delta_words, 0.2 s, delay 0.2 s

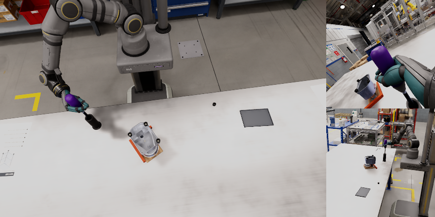R -346 639 350, 97 21 -11, -12 2 -99, 0, tips 13 37 102, 18 47 103, 4 38 103. Base. Camera 870, -4 89 46, 100 4 0

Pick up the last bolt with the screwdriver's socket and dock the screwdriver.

R down 54 tipaway 0t498503499i500498499m501497498
